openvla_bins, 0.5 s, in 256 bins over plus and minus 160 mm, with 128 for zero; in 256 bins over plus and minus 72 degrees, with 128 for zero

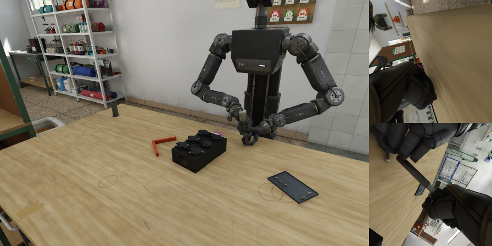R 260 50 983, -36 74 -57, 92 18 -34, 0, tips 30 53 86, 16 29 61, 5 26 63, -7 22 59, -17 23 59. L 311 112 1090, -46 79 -39, 82 21 -54, 0, tips 15 -36 90, 16 -43 92, 6 -37 52, -9 -36 47, -18 -35 43. Base. Camera 577, -5 -91 -42

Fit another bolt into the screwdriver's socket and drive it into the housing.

124 122 120 130 129 125 0 128 128 128 128 128 128 129 128 128 128 128 128 127 127 129 128 128 128 128 128 128 0 128 128 128 128 128 128 128 128 128 128 128 128 128 128 128 128 128 128
